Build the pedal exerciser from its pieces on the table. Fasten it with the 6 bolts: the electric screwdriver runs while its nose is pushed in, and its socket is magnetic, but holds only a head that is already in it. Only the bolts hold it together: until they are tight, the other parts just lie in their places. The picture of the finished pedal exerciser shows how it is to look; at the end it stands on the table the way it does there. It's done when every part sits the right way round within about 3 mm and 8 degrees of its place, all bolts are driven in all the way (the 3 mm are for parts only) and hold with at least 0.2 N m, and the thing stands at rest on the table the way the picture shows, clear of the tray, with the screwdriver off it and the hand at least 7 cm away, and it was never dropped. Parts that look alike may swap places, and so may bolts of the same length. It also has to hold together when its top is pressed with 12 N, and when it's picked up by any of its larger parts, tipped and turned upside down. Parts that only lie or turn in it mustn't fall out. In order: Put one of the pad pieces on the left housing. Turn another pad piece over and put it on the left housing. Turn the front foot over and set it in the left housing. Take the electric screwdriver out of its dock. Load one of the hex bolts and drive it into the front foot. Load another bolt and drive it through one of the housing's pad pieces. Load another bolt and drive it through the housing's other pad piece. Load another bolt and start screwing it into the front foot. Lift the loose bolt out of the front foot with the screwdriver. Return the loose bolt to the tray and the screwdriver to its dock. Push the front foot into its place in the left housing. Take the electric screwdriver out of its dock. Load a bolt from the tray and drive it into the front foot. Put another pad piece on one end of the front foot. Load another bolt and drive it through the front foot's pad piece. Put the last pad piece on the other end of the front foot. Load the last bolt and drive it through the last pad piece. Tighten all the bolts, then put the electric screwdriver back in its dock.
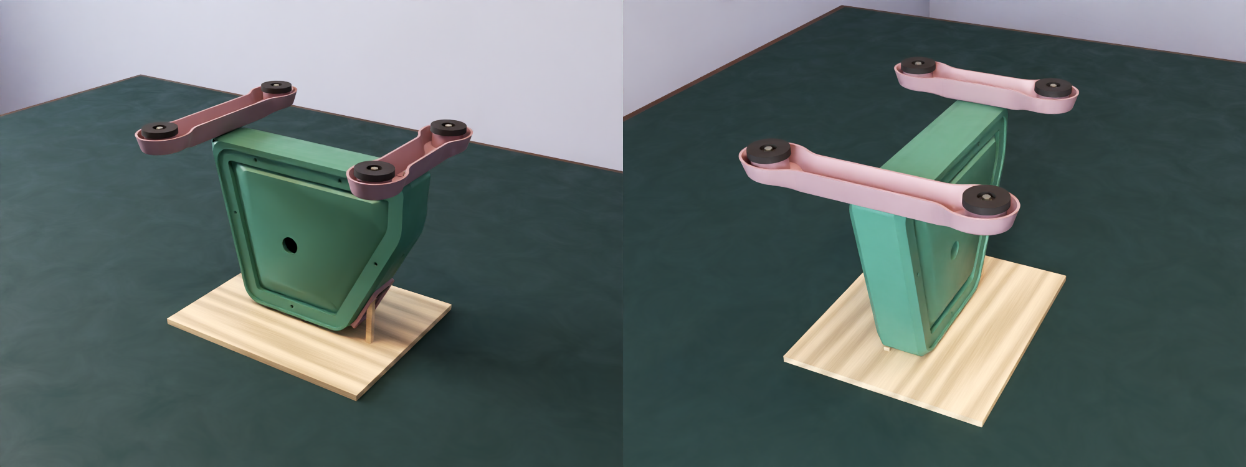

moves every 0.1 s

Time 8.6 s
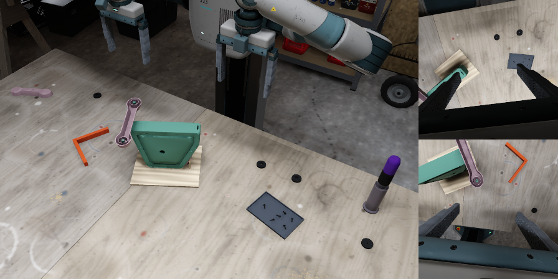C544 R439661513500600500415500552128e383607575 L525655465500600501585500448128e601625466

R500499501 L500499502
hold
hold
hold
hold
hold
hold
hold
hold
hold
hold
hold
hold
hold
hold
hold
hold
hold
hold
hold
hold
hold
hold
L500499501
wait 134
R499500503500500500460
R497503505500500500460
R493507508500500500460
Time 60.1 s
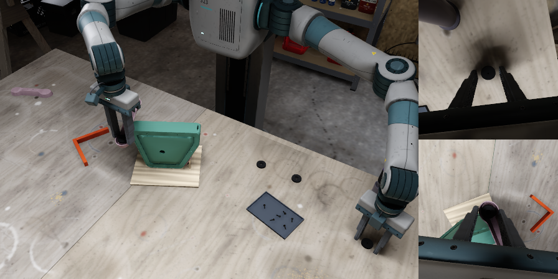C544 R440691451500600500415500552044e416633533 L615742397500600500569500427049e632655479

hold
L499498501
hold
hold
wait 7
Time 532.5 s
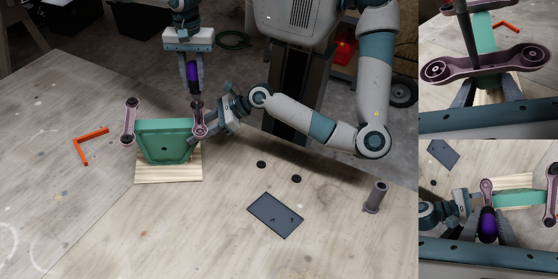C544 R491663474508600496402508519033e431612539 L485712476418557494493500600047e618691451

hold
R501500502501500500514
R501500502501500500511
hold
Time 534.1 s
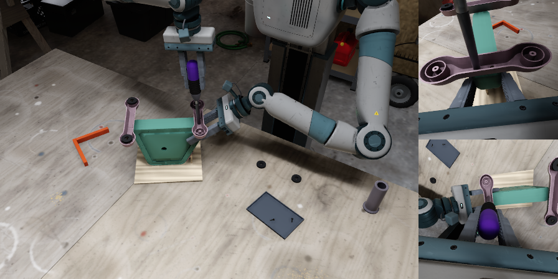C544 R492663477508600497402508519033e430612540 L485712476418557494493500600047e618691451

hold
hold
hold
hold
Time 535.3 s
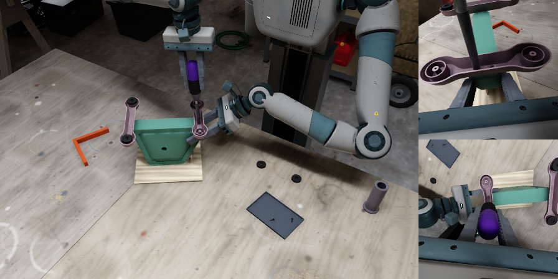C544 R492663477508600497402509519033e430613540 L485712476418557494493500600047e618691451

hold
hold
hold
hold
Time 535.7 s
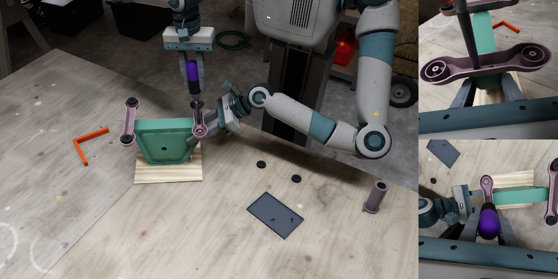C544 R492663477508600496402509519033e430613540 L485712476418557494493500600047e618691451

hold
hold
hold
hold
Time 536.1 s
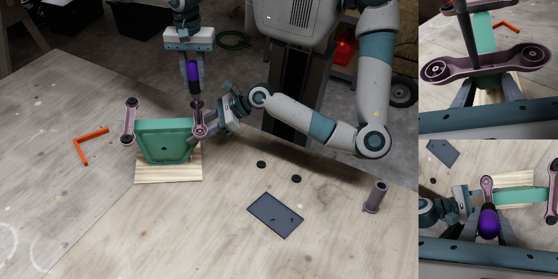C544 R492663477508600497402508519033e430612540 L485712476418557494493500600047e618691451

R498496501500500499500
R496491501500500497500e497497505
R495490500501500495500 Le499497498
R494490500501500494500e495499509
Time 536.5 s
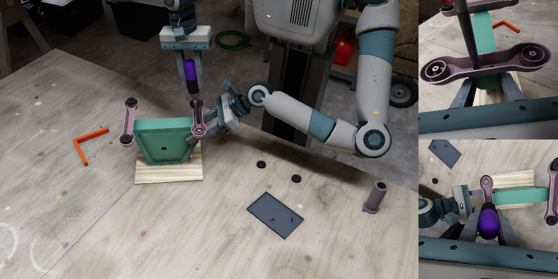C544 R490663476511599497403512519033e429612541 L485711476419558494493500600047e617690451

R496492501
R499492501
R505492501500499501500 L502504500
R510493502500499505500 L503503500
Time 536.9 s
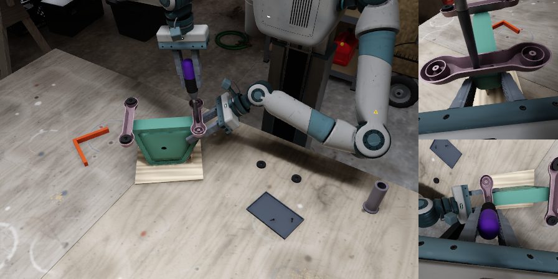C544 R490662476512599497403512519033e428612542 L485711476419558494493500600047e617689450

R512493502500500507500
R511493502499500507500 L503503500
R508492502
R505493502
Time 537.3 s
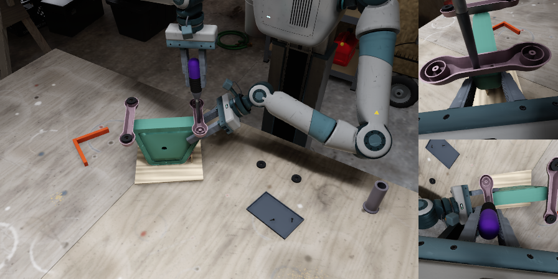C544 R493662477505600496402506519033e431610539 L485710476418557493492501600047e618690450

R501494501501500500500 L501504502
R498494501501500498500
R497494500501500497500
hold
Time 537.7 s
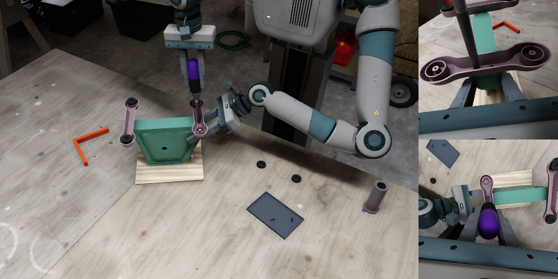C544 R492662476507600497402508519033e430610539 L485711476418557494493500600047e618690450

hold
hold
hold
hold
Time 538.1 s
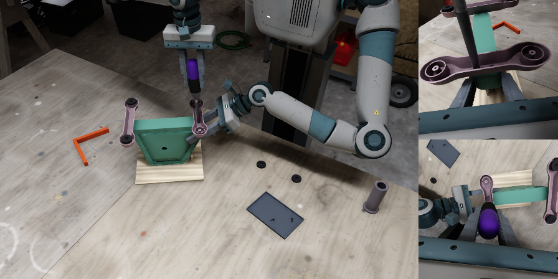C544 R492662476507600497402508519033e430610539 L485711476418557494493500600047e618690450

hold
hold
hold
hold
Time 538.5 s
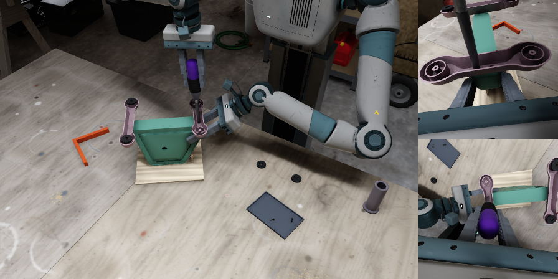C544 R492662476508600497402508519033e430611540 L485711476418557494492500600047e618690450

hold
hold
hold
hold
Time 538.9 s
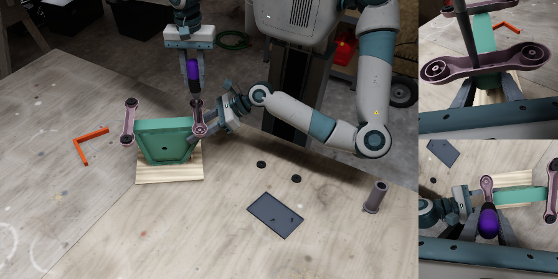C544 R492662476507600497402508519033e430610539 L485711476418557494492500600047e618690450

hold
R500494502500500498500
R496493502500500495500
R493493502500500492500
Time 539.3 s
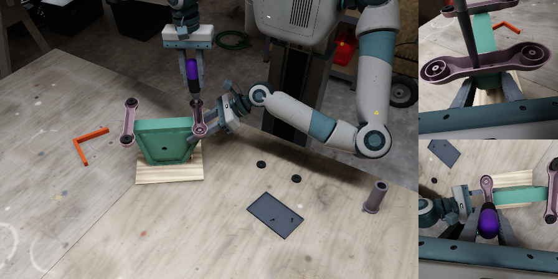C544 R492662476509600497402509519033e430611540 L485711476418557494492500600047e618690450

R490492501501500491500
R491492500500500491500
R494493500
R500493501500500498500
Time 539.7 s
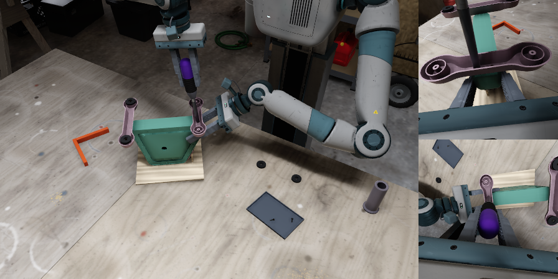C544 R489661476515599497403515519033e428613544 L485710476419558494492500600047e617690450

R508492501500500505500
R513492501499500510500
R515492502499500511500
R512492502499500509500
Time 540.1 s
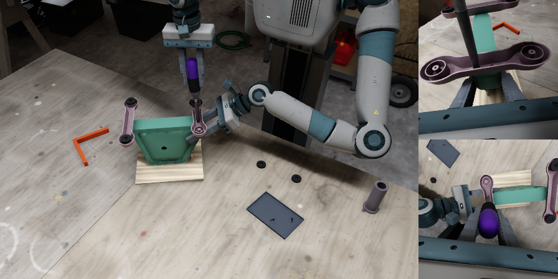C544 R492661476507600497402507519033e430610539 L485710476418556494493501600047e617690450

hold
R502492502500500502500
R498493501500500498500
R496493501500500497500
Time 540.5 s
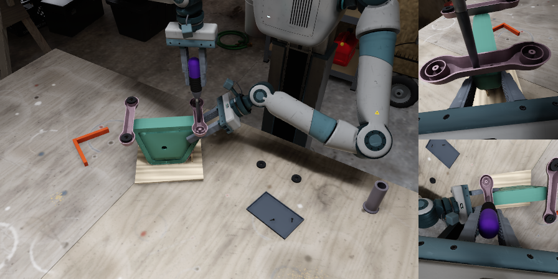C544 R492661477506600497402507519032e431609538 L485710476417556494493501600047e618690451

hold
hold
hold
hold
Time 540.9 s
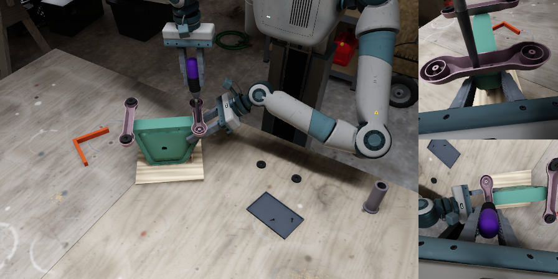C544 R492661477508600497402508519033e430610540 L485710476418557493493501600047e618690450

hold
R500493501
hold
hold
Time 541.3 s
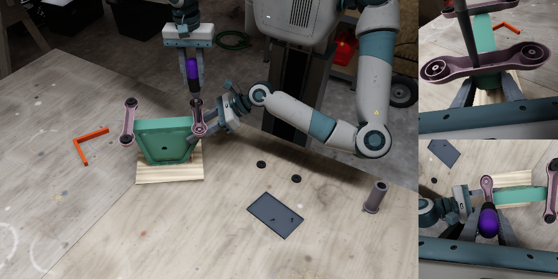C544 R492661477508600497402508519033e430610540 L485710476418557494493501600047e618690450

hold
hold
hold
hold
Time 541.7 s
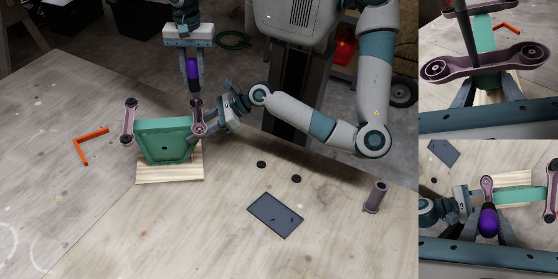C544 R492660476508600497402508519033e430610540 L485710476418557493493501600047e618690450

hold
hold
hold
R498493501500500498500
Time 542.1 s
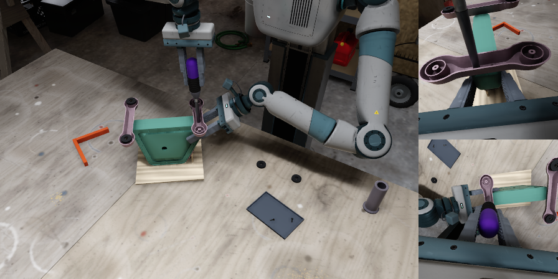C544 R492660476508600497402508519033e430610540 L485710476418557493493501600047e618690451

R494493501500500494500
R490492501500500491500
R489491501501500490500
R491491501501500491500
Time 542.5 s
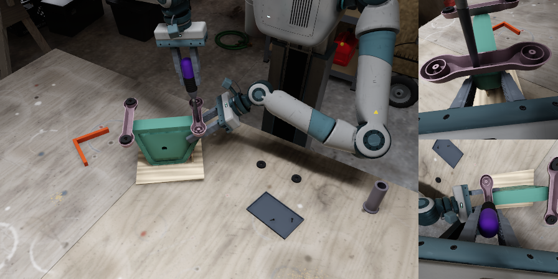C544 R489660476515599497403515519032e428612543 L485710476418557493492500600046e617690450

hold
R504492501500500500500
R514491501499500508500
R519492502499500511500
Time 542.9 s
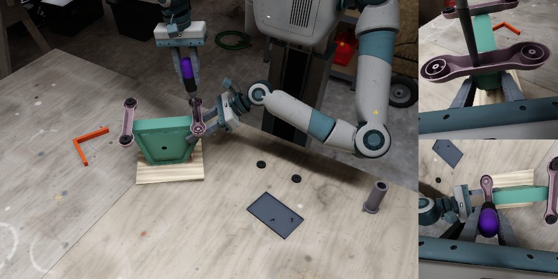C544 R490660476512599497403512519033e428612543 L485710476418557494492500600047e617690450

R519491502499500512500
R513492502499500508500
hold
R501492502500500501500
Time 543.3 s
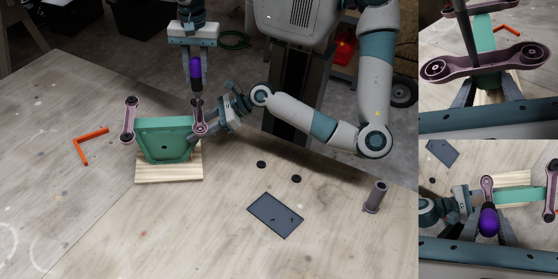C544 R493660477504600497402505519033e432609537 L485709476417555493493501600046e619691451

R496492501500500497500e497497506
R495492501500500496500
hold
hold
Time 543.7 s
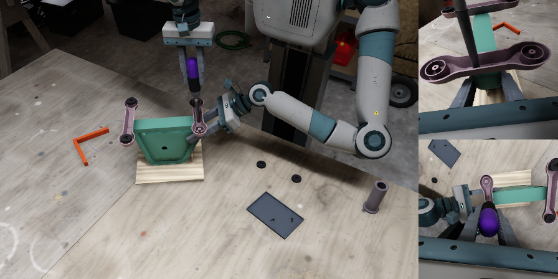C544 R492660477508600497402508519033e430609540 L485710476418557493493501600047e618690450

hold
hold
hold
hold
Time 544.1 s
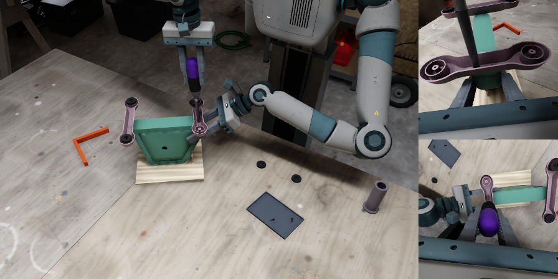C544 R492660477508600497402508519033e430609540 L485710476418556493493501600047e618690450

hold
hold
hold
R502492501
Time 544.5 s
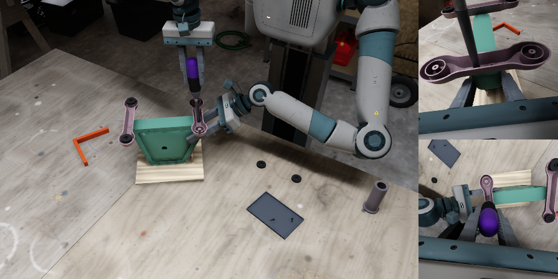C544 R492659477508600497402508519033e430609540 L485710476418556493493501600047e618690450

hold
hold
hold
hold
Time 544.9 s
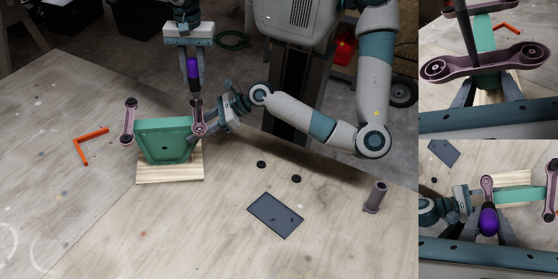C544 R492659477507600497402508519032e431609539 L485710476418556493493501600047e618690450

hold
hold
hold
hold
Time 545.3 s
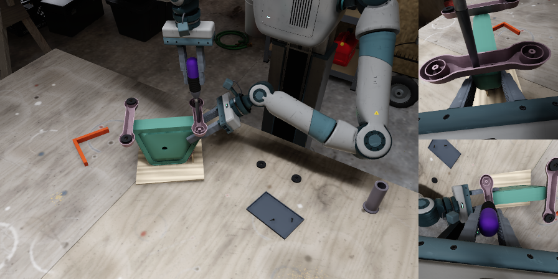C544 R492659477508600497402508519032e430609540 L485710476418556493493501600047e618690450

hold
hold
hold
hold
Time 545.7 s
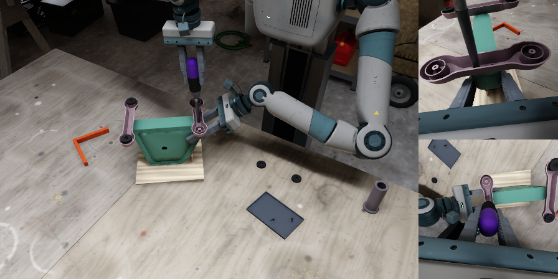C544 R492659477508600497402508519033e430609540 L485710476418556493493501600047e618690450

hold
R502494501
R502493501
hold
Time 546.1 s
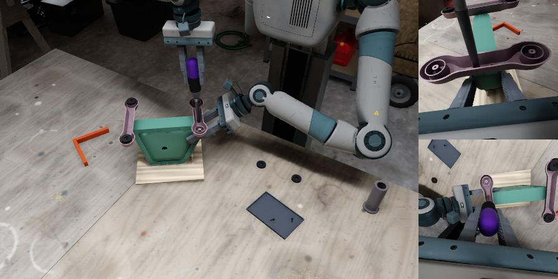C544 R492659476507600497402508519032e430609539 L485710476418556493493501600047e618691450

hold
hold
hold
hold
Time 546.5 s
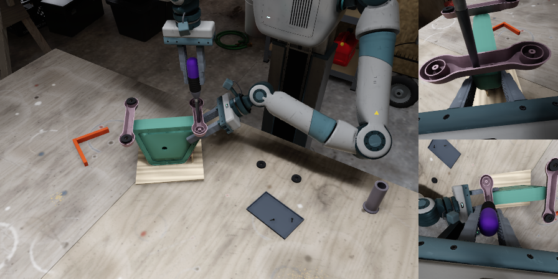C544 R492659477508600497402508519033e430609540 L485710476418556493493501600047e618691450

hold
hold
hold
hold
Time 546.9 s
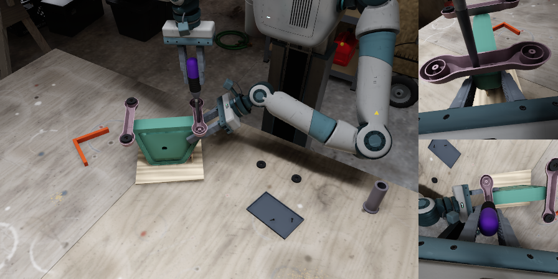C544 R492659477508600497402508519033e430609540 L485710476417556493493501600047e618691451

hold
R501494501
R501494501
hold
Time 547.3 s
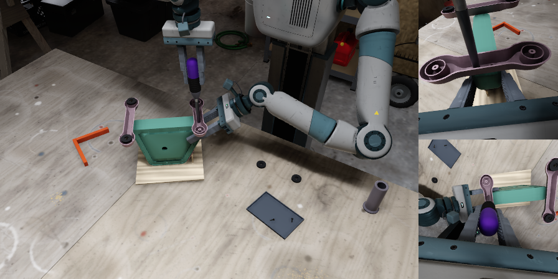C544 R492659476508600497402508519033e430609540 L485710476418556493493501600047e618691450

hold
hold
hold
hold
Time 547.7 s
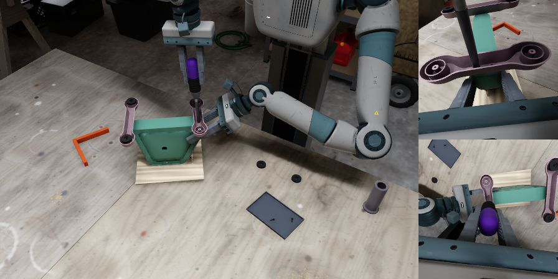C544 R492659476508600497402508519033e430609540 L485710476418556493492501600047e618691450

hold
hold
hold
hold
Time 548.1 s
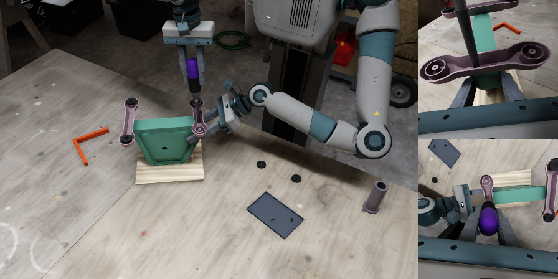C544 R492659476508600497402508519032e430609540 L485710476418556493492501600047e618691451

hold
hold
hold
hold
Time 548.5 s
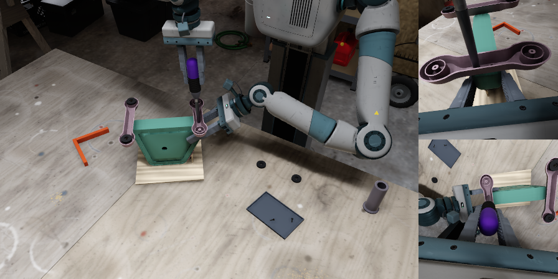C544 R492659476508600497402508519033e430609540 L485710476418556493493501600047e618691451

hold
hold
hold
R499496501499500498500
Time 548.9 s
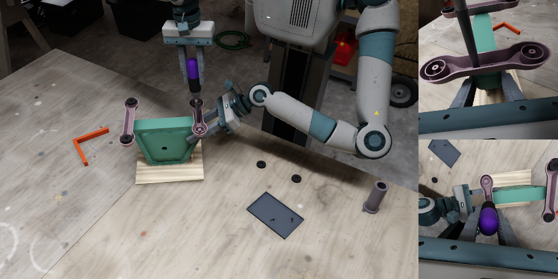C544 R492659477508600497402508519032e430609540 L485710476418556493493501600047e618691451

R497498500500500496500
R494500500500500493500
R492500500500500492500
R493500501
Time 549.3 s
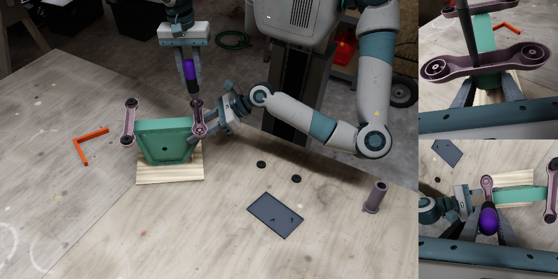C544 R490659476513599498403513519033e429610542 L485711476418556493492500600047e618691451

hold
hold
R499500501
hold
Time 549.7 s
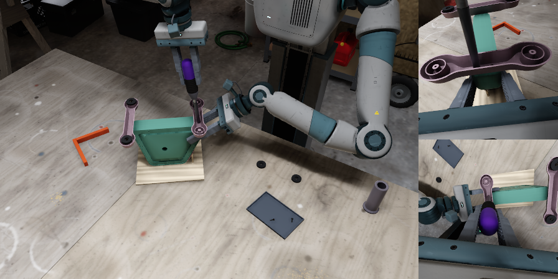C544 R489659476514599498403514519033e428611543 L485710476418557493492500600047e618691451

hold
hold
hold
hold
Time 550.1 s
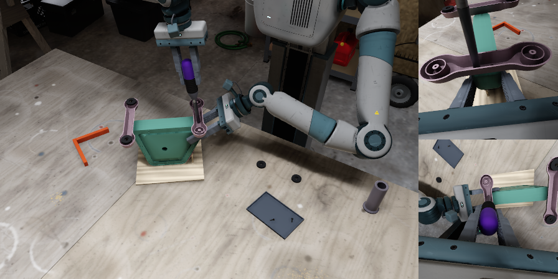C544 R489659476514599498403515519033e428611543 L485710476418557493492500600047e618691450

hold
hold
hold
hold
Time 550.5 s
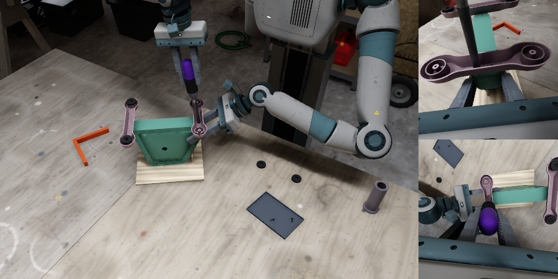C544 R489659476514599498403515519033e428611543 L485711476418557493492500600047e618691451

hold
hold
hold
hold
